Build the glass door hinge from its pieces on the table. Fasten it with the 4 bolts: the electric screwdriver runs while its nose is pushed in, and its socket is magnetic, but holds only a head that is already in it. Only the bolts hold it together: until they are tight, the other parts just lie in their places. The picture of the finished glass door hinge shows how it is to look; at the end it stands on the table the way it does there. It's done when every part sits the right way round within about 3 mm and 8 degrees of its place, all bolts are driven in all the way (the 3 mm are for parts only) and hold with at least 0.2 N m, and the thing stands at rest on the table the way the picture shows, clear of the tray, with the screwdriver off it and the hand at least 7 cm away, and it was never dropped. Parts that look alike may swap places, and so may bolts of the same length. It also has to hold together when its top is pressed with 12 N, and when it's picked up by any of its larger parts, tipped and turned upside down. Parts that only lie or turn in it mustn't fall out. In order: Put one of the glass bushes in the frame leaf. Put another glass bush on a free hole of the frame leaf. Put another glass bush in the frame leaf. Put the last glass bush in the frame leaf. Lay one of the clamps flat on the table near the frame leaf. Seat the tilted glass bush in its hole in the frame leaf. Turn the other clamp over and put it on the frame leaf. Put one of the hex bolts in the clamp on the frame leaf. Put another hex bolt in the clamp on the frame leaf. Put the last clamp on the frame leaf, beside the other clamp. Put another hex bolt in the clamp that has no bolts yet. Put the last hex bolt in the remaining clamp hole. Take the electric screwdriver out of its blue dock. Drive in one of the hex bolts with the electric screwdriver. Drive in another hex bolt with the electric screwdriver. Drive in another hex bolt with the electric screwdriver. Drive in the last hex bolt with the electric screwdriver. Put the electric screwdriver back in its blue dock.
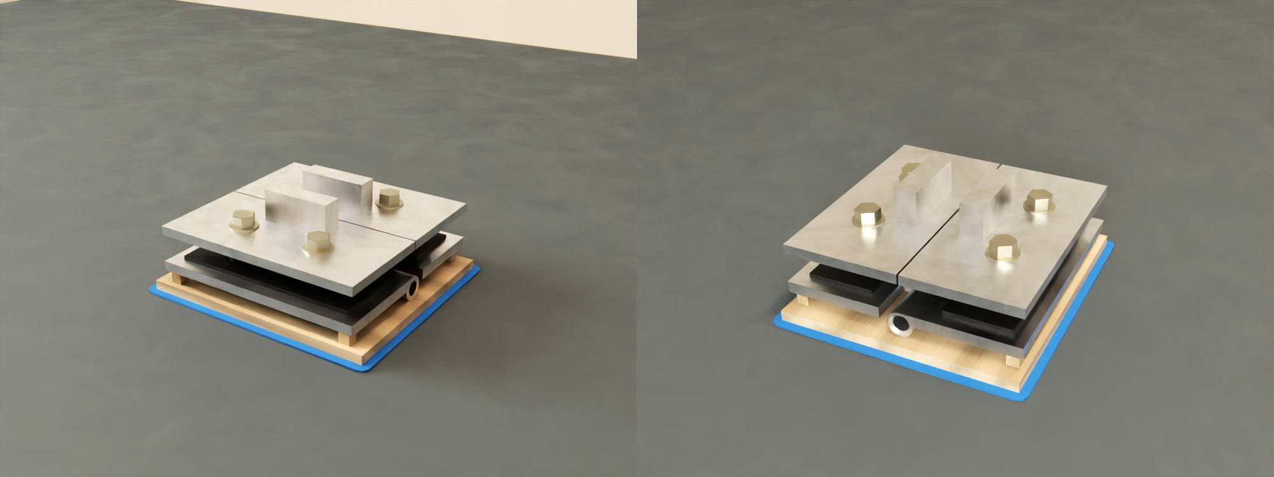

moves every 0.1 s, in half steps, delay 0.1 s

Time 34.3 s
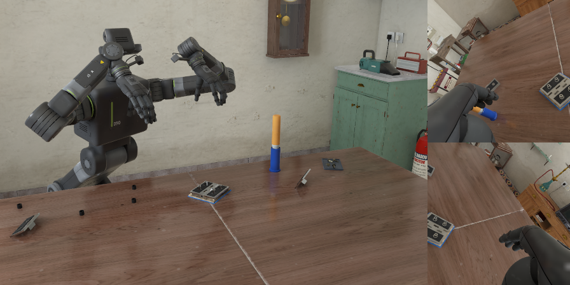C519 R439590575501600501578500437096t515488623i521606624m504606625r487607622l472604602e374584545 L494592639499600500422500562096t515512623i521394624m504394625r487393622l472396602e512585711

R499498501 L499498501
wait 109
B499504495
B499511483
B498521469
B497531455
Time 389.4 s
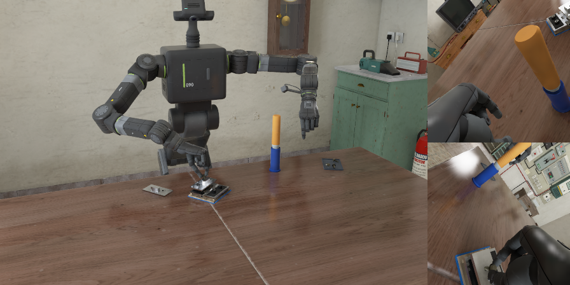C519 R490652596527594478596477516000t516537625i516558626m506544569r490541561l479540555e391610646 L592630644500600500517500599017t515476625i515431625m507456575r490460566l479460559e612574743

R508500501497500522500
R504500501497500520500
hold
R498500502
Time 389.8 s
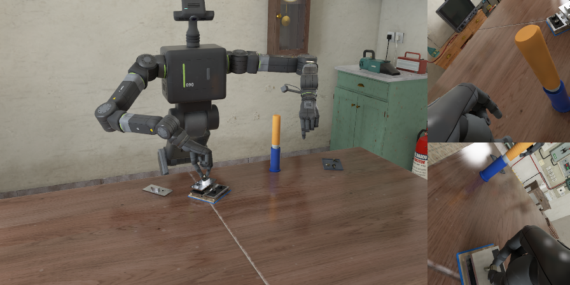C519 R491652596514596476598490516000t516537625i516558626m506544569r490541561l479540555e395608643 L592630644500600500517500599017t515476625i515431625m507456575r490460566l479460559e612574743

hold
hold
hold
hold
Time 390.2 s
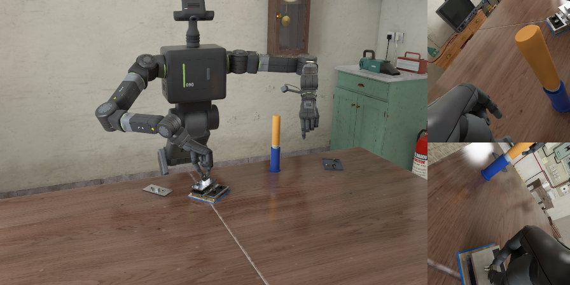C519 R491652596513596475598491516000t516537625i516558626m506544569r490541561l479540555e396607642 L592630644500600500517500599017t515476625i515431625m507456575r490460566l479460559e612575743

R498498502
R498496502
R498494502501500496500
R496492499502500488500
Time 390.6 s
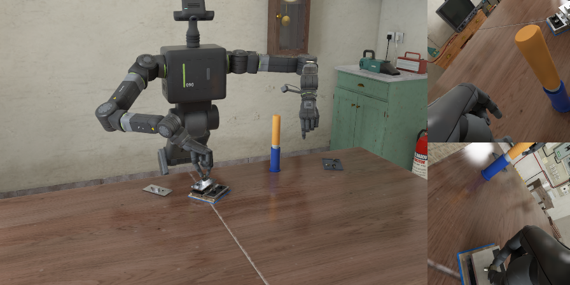C519 R491652596512596475598491516000t516537625i516558626m506544569r490541561l479540555e395607642 L592630644500600500517500599017t515476625i515431625m507456575r490460566l479460559e612575743

R494490499503500480500
R492490501503500478500
R492492501503500480500
R494494501502500486500
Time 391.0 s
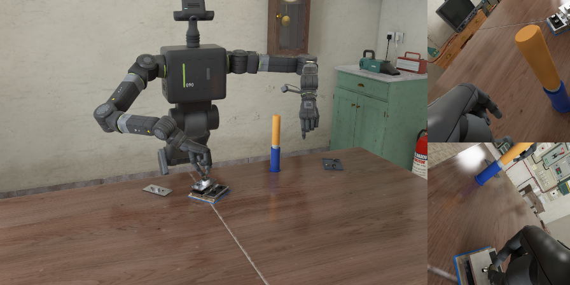C519 R490651596524594478596479516000t516537625i516558626m506544569r490541561l479540555e392610646 L592630644500600500517500599017t515476625i515431625m507456575r490460566l479460559e612574743

hold
hold
hold
hold
hold
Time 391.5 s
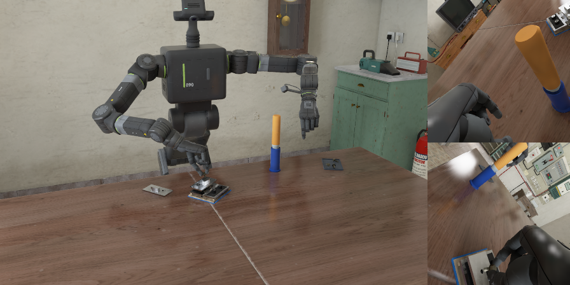C519 R490650596528593478595475516000t516537625i516558626m506544569r490541561l479540555e391610646 L592630644500600500517500599017t515476625i515431625m507456575r490460566l479460559e612574743

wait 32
R498500500498500498500
R498502502
R498506502496500497500
R499506504
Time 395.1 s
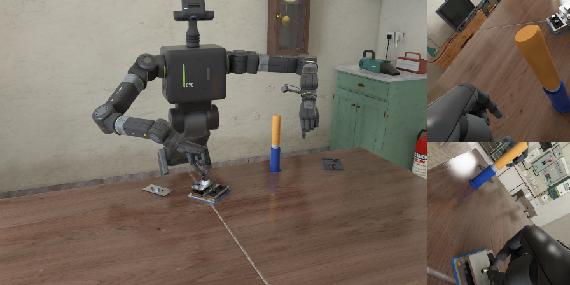C519 R490651596529593478595474516000t516537625i516558626m506544569r490541561l479540555e391611647 L592630644500600500517500599017t515476625i515431625m507456575r490460566l479460559e612575743

R499506504498502498500
hold
R496500499
R496500499
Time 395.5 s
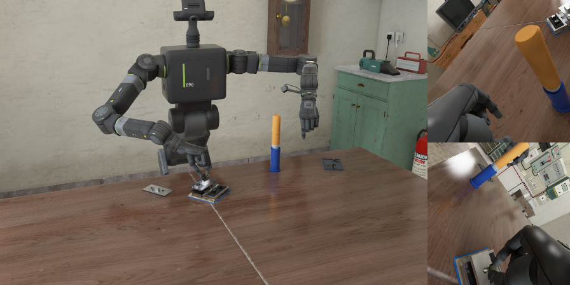C519 R490652596530592476595473516000t516537625i516558626m506544569r490541561l479540555e391612648 L592630644500600500517500599017t515476625i515431625m507456575r490460566l479460559e612575743

R496500499
R496498501
R496496501500500502500
R498498502499500504500
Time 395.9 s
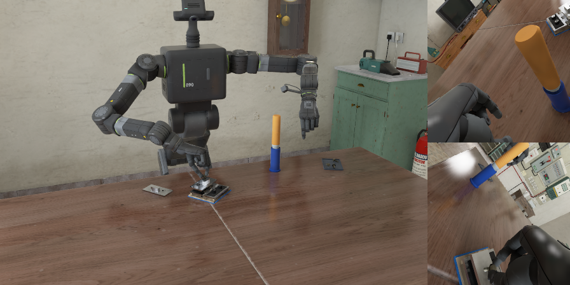C519 R490652596530592476595473516000t516537625i516558626m506544569r490541561l479540555e391612648 L592630644500600500517500599017t515476625i515431625m507456575r490460566l479460559e612575743

R502498502498498510500
R506500503498498516500e511482481
R508498501495500519500
R508500501495500521500
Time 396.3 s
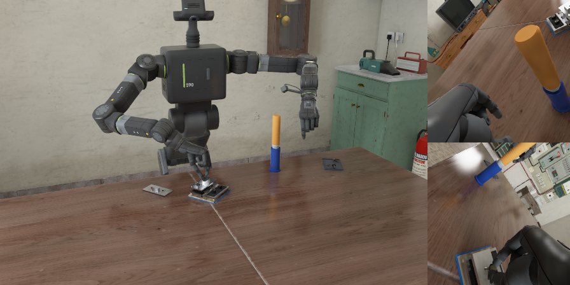C519 R490653596522594475597481517000t516537625i516558626m506544569r490541561l479540555e392610646 L592630644500600500517500599017t515476625i515431625m507456575r490460566l479460559e612575743

R506498503498500516500
hold
hold
hold
